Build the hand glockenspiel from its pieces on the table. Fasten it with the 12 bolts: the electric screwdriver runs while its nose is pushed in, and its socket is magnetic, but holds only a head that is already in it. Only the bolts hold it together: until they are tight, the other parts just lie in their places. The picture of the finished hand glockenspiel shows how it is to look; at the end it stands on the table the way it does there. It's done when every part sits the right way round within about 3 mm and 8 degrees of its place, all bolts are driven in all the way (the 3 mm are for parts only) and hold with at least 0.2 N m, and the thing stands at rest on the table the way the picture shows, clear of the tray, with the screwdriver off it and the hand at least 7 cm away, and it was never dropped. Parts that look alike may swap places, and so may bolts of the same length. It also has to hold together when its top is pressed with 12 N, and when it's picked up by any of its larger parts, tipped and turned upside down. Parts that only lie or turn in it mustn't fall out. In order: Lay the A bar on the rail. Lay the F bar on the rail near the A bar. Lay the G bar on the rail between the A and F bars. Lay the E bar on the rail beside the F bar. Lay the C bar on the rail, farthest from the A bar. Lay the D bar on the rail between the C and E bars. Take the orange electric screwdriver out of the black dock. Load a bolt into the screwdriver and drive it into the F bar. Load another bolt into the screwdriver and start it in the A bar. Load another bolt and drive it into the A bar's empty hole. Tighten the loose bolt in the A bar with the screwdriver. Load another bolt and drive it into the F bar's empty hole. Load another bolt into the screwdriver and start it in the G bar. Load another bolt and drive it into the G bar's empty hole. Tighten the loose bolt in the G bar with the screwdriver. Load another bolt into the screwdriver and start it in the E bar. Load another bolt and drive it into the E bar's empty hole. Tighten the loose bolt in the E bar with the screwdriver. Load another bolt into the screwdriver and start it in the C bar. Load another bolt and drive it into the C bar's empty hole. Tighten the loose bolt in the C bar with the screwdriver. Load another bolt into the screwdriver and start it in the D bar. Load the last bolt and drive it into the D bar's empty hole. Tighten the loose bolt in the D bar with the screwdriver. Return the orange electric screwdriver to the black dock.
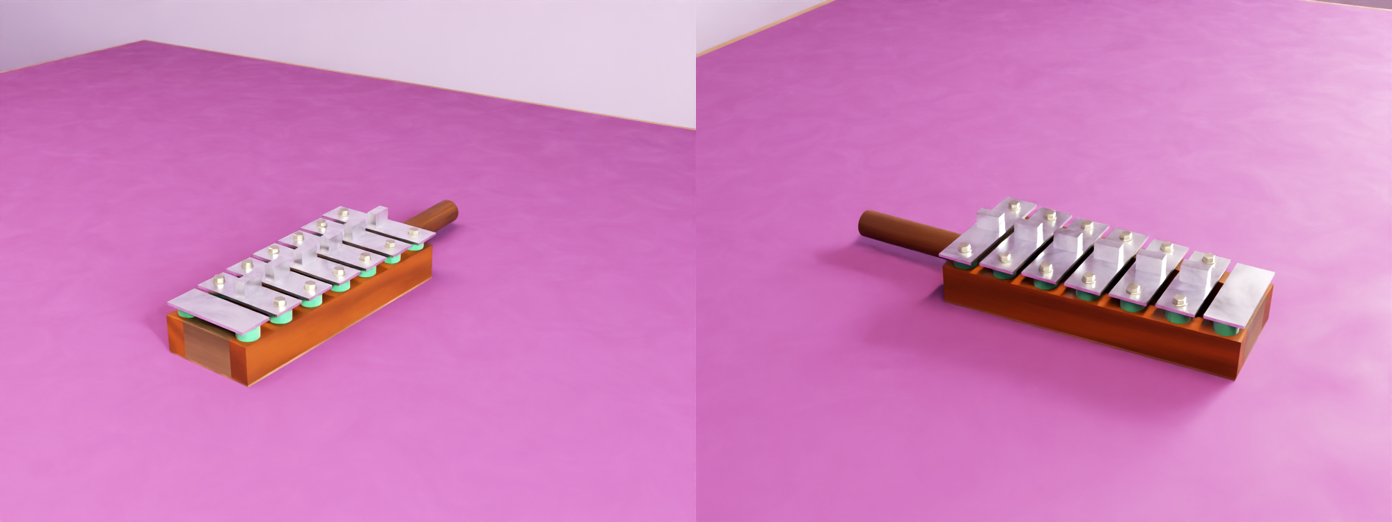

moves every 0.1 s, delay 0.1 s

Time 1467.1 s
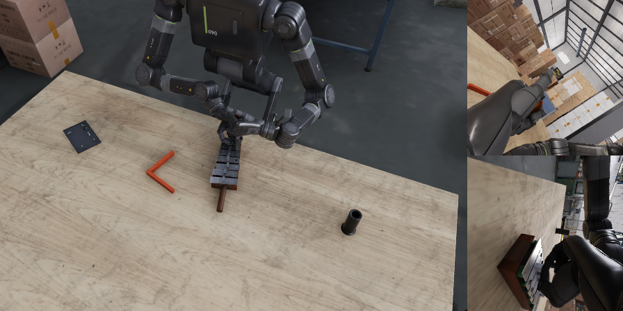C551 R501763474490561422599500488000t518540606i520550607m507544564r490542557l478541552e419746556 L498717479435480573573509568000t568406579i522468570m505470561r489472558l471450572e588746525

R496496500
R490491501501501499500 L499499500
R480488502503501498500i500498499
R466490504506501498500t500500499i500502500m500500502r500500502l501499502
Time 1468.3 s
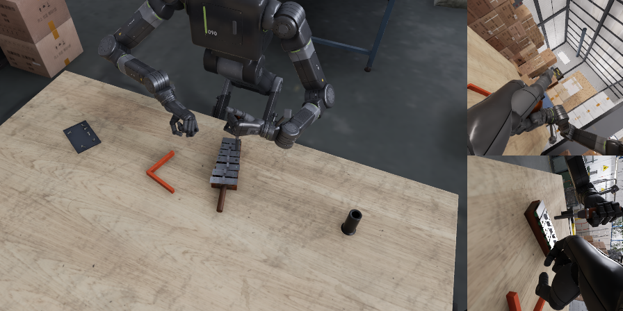C551 R453758480493583445598494479004t518533606i518561608m507544574r490540566l479539559e382721569 L498717479434480573573509568000t568406579i522468570m505470561r489472558l471450572e588746525

R443502506511502496500
R441503507511503496500
R441504508511503496500
R440504507511503496500
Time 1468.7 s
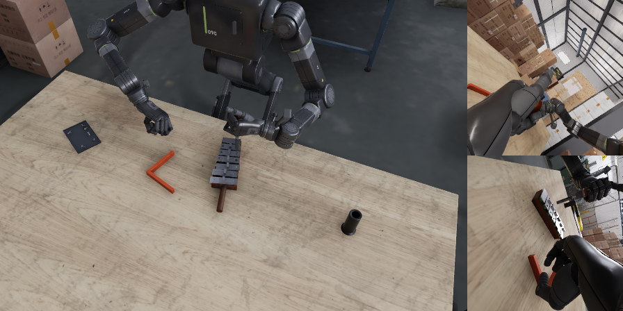C551 R429759484496590458596492474004t518533606i518561608m507544574r490540566l479539559e374710577 L498717479435480573573509568000t568406579i522468570m505470561r489472558l471450572e588746525

R440505506511503496500
R441505507511503496500
R443505508511503497500
R443505508511503497500
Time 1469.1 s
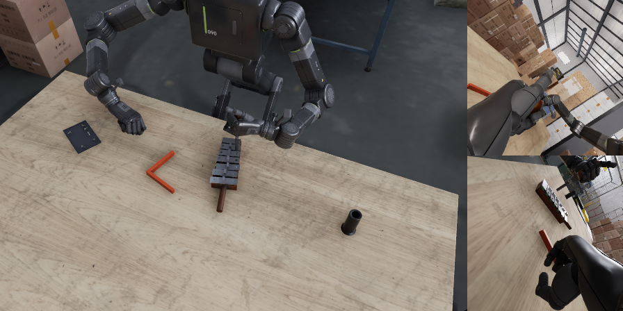C551 R405762487500596472595491469004t518533606i518561608m507544574r490540566l479539559e373707581 L498717479434480573573509568000t568406579i522468570m505470561r489472558l471450572e588746525

R445506507511502496500
R445507506511502496500
R446508505511503497500
R450512504511503497500
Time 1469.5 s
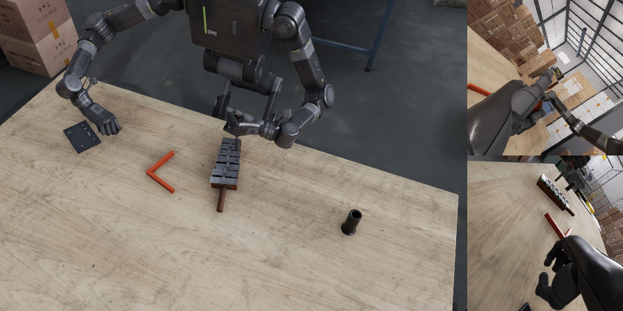C551 R382765490505599487593491464004t518533606i518561608m507544574r490540566l479539559e373707575 L498717479434480573573509568000t568406579i522468570m505470561r489472558l471450572e588746525

R459515503509502498500
R472519502507502499500
R484518501505501500500
R492513501
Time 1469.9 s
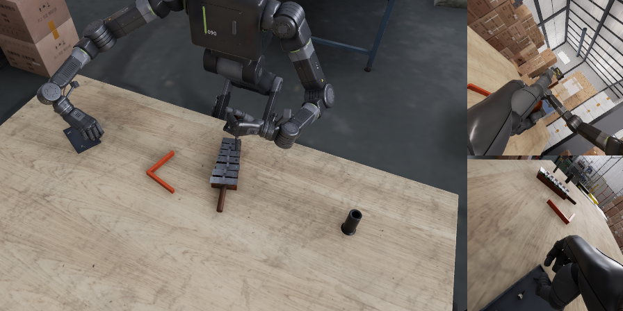C551 R369772492508600497592491461004t518533606i518561608m507544574r490540566l479539559e376708565 L498717479434480573573509568000t568406579i522468570m505470561r489472558l471450572e588746525

R497506500
hold
hold
hold
hold
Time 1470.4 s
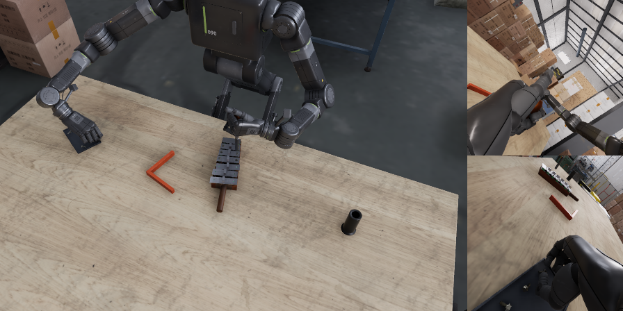C551 R368774492508600497592492461004t518533606i518561608m507544574r490540566l479539559e377709563 L498717479435480573573509568000t568406579i522468570m505470561r489472558l471450572e588746525

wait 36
R500500501
R500501501500501500500
R500502501
R500503501
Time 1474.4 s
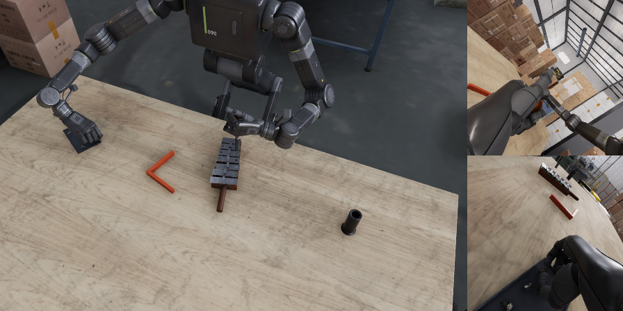C551 R368775492508600497591492460004t518533606i518561608m507544574r490540566l479539559e377709563 L498717479435480573573509568000t568406579i522468570m505470561r489472558l471450572e588746525

R500504500
R501503500
R501502500
hold
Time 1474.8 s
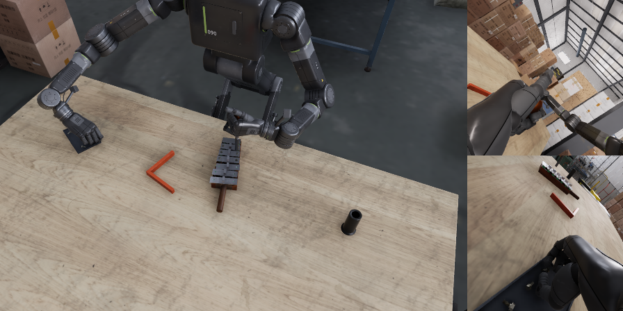C551 R368776492508600497591492460004t518533606i518561608m507544574r490540566l479539559e378710563 L498717479435480573573509568000t568406579i522468570m505470561r489472558l471450572e588746525

hold
Ri500499500
Rt500505500i500495500
hold
Rt500504500i501495500
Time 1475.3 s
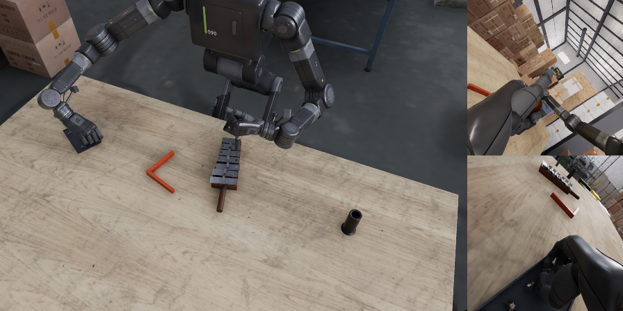C551 R368776492508600497591492460000t518537606i518557608m507544574r490540566l479539559e378710563 L498717479435480573573509568000t568406579i522468570m505470561r489472558l471450572e588746525

Ri501495500
Ri501495499
Rt500501500
Rt500498500i500499500
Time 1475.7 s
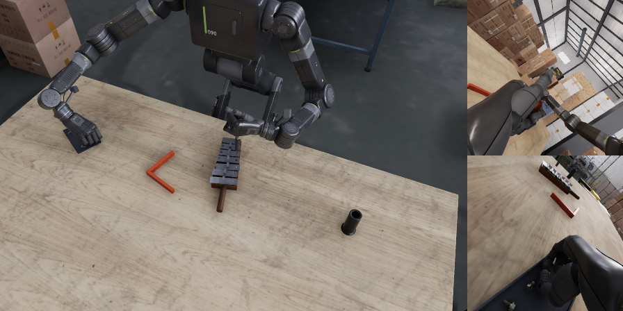C551 R368776492508600497591492460000t518538606i519553608m507544574r490540566l479539559e378710563 L498717479435480573573509568000t568406579i522468570m505470561r489472558l471450572e588746525

Rt500501499i500498499m500500499r500500499l500500499
Rt500503498i500497498m500500497r500500497l500500497
hold
Ri500496498m500500497r500500497
